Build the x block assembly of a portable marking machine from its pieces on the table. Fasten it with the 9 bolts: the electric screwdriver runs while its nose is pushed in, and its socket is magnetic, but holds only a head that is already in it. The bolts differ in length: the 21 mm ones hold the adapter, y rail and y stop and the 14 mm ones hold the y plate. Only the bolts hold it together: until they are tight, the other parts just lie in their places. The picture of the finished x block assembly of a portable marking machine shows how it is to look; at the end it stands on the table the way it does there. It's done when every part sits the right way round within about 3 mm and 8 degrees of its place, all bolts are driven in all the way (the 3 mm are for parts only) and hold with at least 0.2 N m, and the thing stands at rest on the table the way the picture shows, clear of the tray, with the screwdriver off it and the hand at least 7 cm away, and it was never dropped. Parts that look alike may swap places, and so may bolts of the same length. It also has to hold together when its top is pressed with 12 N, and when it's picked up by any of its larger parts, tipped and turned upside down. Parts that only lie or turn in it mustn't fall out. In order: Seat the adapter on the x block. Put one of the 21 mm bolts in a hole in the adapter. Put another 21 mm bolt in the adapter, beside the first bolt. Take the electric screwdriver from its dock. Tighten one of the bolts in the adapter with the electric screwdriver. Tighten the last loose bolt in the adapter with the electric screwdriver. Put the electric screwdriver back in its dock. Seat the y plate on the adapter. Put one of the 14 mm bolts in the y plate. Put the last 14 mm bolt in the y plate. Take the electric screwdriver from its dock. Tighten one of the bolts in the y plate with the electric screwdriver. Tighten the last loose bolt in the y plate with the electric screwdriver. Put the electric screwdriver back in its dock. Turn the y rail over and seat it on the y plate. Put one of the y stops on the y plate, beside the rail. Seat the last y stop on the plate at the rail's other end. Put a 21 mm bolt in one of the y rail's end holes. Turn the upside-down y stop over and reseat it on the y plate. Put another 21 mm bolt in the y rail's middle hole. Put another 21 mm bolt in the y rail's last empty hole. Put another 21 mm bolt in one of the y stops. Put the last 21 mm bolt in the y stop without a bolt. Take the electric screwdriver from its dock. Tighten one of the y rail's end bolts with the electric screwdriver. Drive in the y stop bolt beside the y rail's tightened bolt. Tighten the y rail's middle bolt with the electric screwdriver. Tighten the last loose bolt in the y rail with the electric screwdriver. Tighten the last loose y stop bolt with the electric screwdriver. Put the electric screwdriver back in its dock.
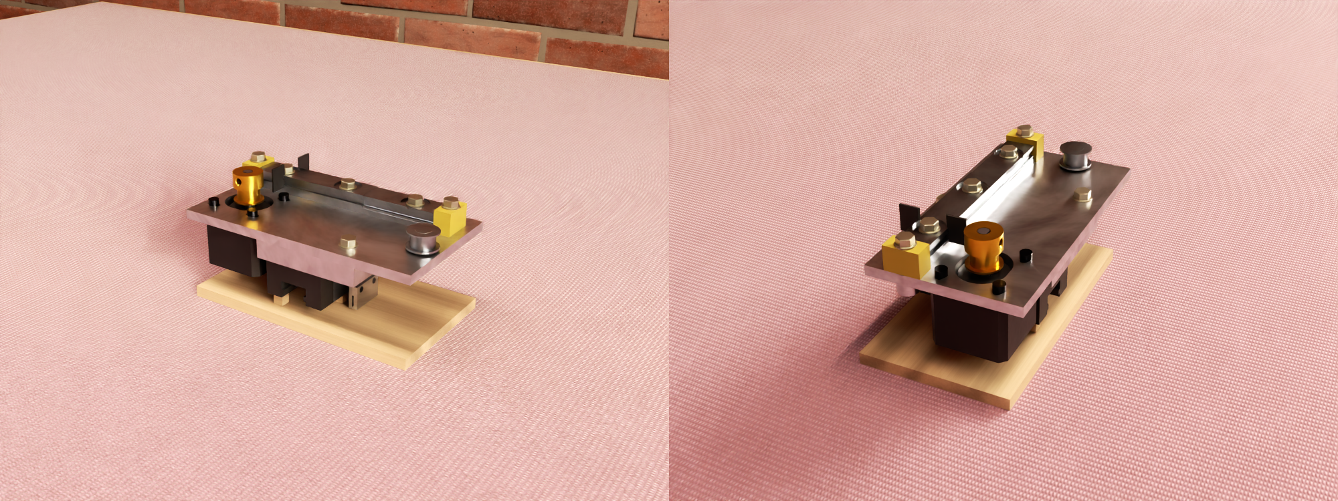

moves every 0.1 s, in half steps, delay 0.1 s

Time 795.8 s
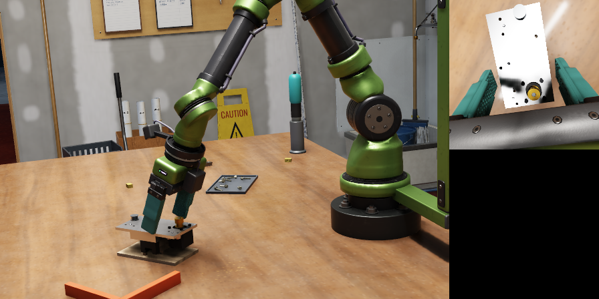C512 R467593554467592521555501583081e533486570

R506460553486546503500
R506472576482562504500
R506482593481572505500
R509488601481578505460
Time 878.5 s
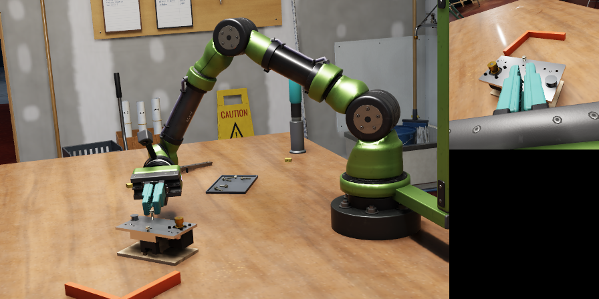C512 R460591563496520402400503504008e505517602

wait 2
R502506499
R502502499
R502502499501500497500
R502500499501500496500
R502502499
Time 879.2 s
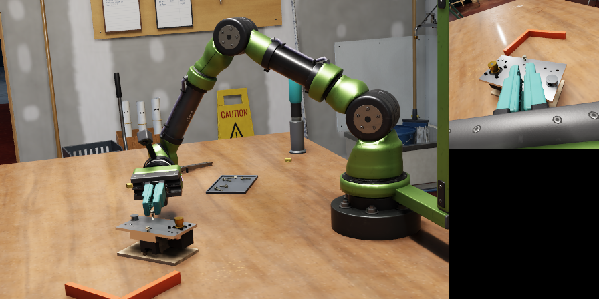C512 R460591563497521402400504504008e505517602

R502504499
R502508499
R502508499
R502508499501498497500
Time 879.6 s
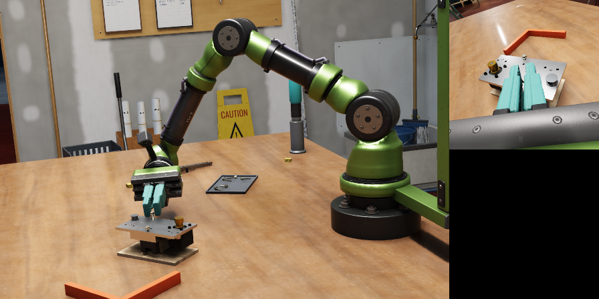C512 R460592563496521402400505505008e505517602

R503508501
R503508501
R503508501
R503508501
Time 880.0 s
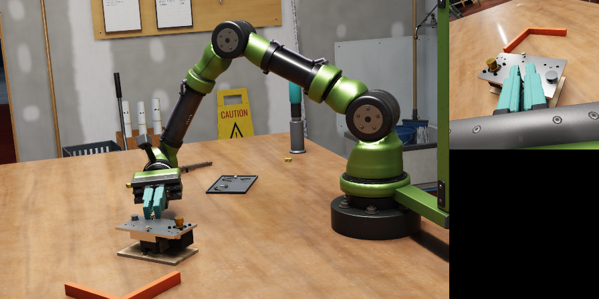C512 R460593563497521402400505504008e504518602

R503510501
hold
hold
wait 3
Re503500508
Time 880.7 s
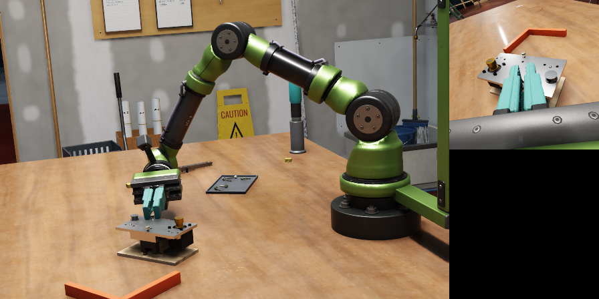C512 R460593563497520402400505504008e504519602

hold
hold
R504510501504500499514
R504508501504500501508
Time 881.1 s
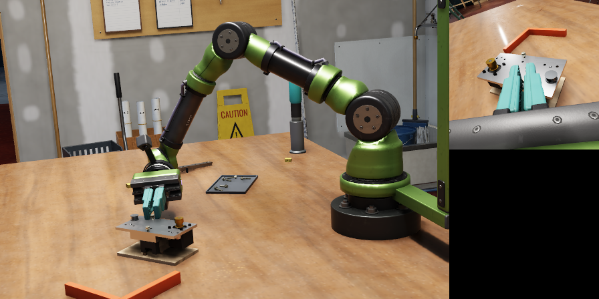C512 R460593563497520402400505504008e504519603

hold
hold
hold
hold
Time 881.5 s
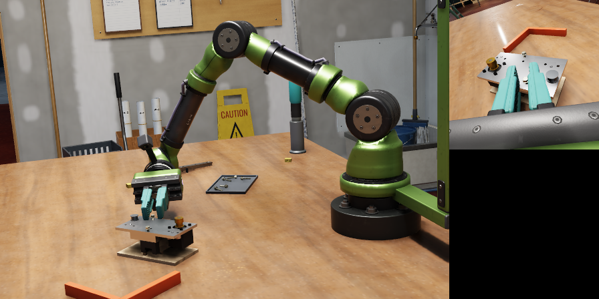C512 R460593563497521402400505504016e505518603

hold
hold
hold
hold
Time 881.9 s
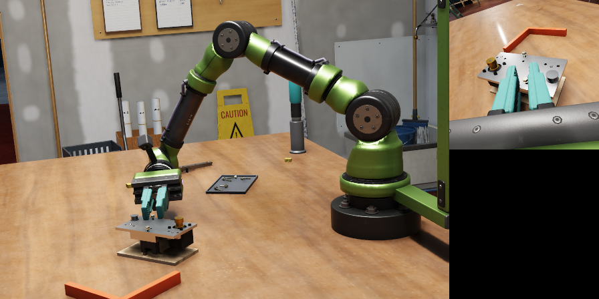C512 R460593563497521402400505504016e505518603

hold
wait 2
R500506500501500497500
hold
R503506501
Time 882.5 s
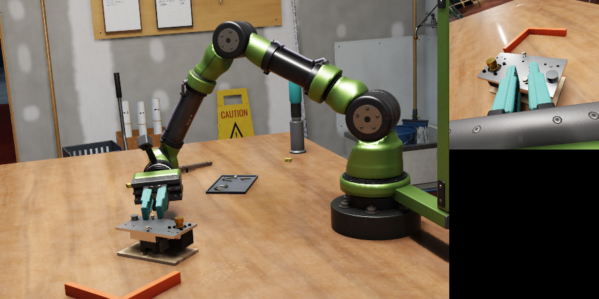C512 R460593563497520402400505504016e505518603

R503506501
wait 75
R501502504
R503494508
R504482518504502499500
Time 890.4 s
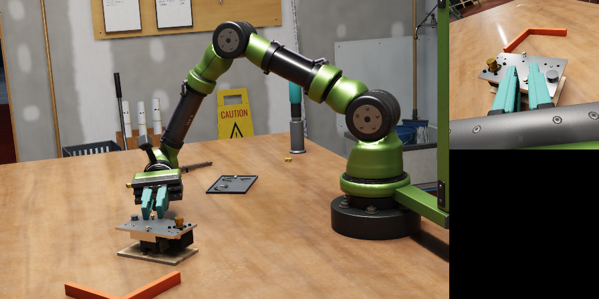C512 R460593563497520402400505504016e505518603

R508470527504506499500
R517464543507512495500
R529464556510518492500
R541468566513526489500
